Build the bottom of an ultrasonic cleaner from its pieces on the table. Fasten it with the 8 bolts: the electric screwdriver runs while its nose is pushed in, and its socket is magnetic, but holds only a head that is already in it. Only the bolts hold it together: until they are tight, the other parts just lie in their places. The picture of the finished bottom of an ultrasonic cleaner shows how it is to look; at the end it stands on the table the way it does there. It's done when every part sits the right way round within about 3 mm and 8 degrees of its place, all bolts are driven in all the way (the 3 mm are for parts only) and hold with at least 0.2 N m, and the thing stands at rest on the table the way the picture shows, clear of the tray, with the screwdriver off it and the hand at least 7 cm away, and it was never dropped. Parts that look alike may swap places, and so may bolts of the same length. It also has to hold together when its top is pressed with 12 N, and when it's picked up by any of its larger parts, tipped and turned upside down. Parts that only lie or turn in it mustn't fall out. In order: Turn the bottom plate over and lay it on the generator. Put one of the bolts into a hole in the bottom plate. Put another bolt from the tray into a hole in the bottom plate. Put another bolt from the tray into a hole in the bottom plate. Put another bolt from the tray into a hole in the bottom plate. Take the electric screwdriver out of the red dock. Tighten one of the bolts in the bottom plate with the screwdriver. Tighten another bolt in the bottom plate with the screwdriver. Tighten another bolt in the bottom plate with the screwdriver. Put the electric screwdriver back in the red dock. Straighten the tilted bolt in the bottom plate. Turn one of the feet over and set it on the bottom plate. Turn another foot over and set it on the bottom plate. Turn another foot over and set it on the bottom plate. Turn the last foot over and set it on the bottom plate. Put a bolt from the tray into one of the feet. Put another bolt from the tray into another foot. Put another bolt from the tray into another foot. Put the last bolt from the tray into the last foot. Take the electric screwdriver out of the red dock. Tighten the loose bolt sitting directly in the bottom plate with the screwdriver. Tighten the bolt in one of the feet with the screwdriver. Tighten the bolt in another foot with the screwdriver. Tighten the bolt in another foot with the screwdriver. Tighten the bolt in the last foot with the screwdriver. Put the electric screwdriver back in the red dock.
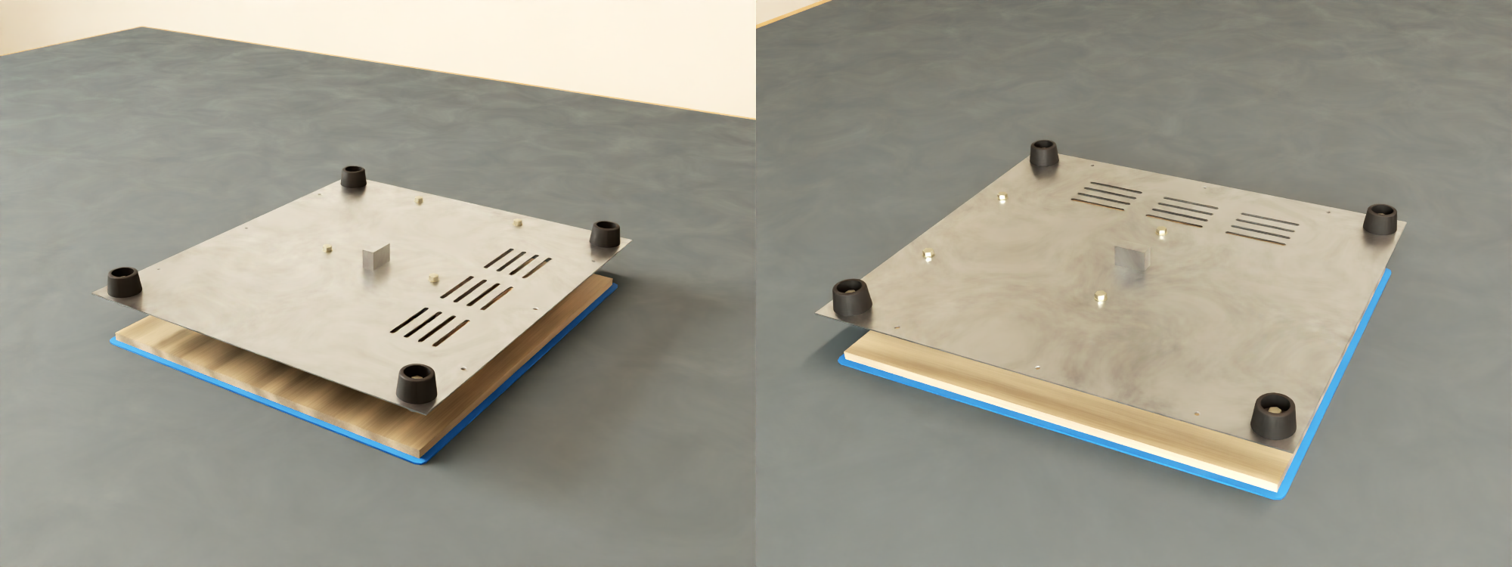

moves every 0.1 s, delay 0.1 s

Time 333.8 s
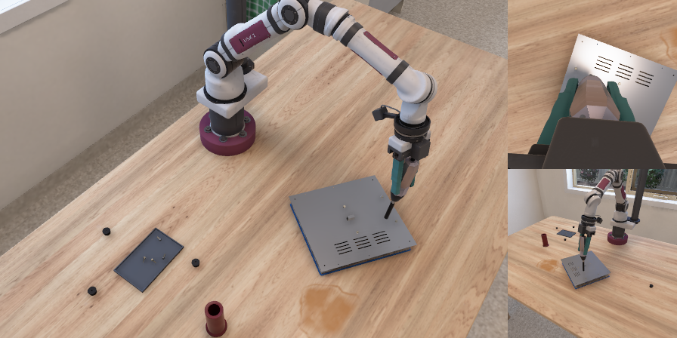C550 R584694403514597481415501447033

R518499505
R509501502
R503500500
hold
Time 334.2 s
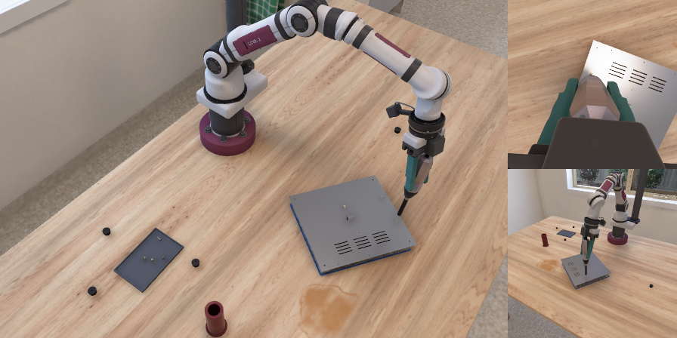C550 R590694404515597481416502446033

hold
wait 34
R500502500
R500505500
R500507501
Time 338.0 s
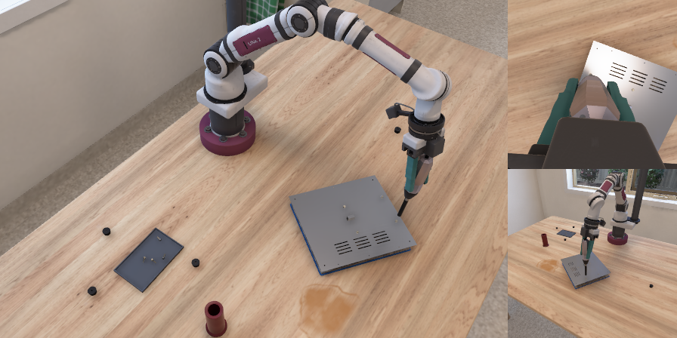C550 R590695404515597481416502446033

R500506501
R500505500
R500505500
R500505500
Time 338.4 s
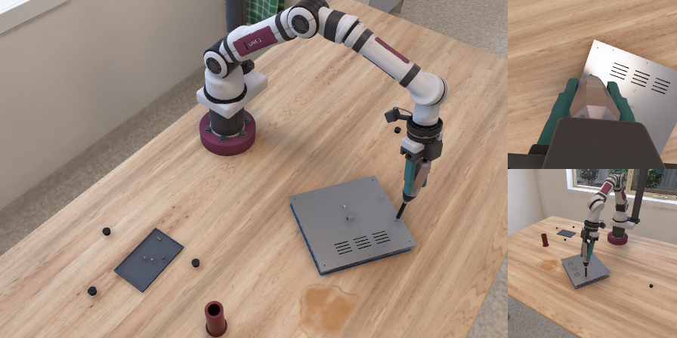C550 R590698404515597481416502446033

R500505500
R500504500
R500503500
hold
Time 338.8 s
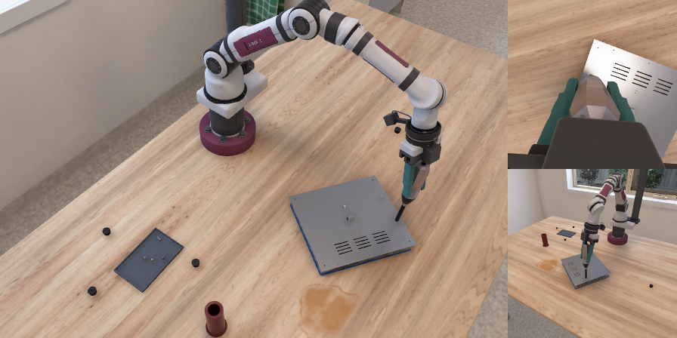C550 R590700404515597481416502447033

hold
hold
hold
hold
hold
R499499500
hold
R499499500
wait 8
R500500500
R500501500
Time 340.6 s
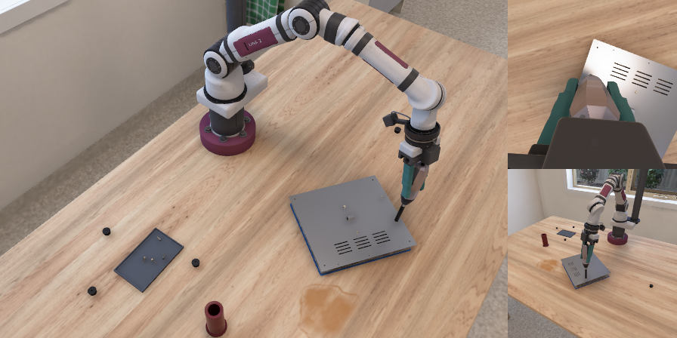C550 R590701404515597481416502446033

R500502500
hold
hold
hold
